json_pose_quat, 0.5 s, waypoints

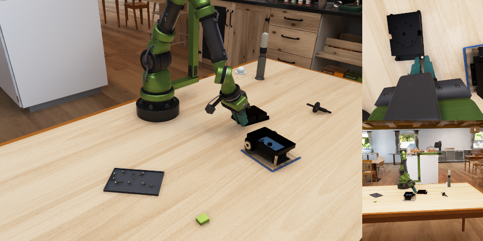R 293 155 26, 8 46 -89, 99 -14 1, 12. Camera 875 -647 553, -66 58 -48, 66 75 0
{"arm": {"position": [0.293, 0.155, 0.026], "rotation": [0.151, -0.734, -0.636, -0.185], "gripper": 0.012}}

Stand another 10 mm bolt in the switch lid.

{"arm": {"position": [0.304, 0.131, 0.052], "rotation": [0.170, -0.765, -0.602, -0.153]}}
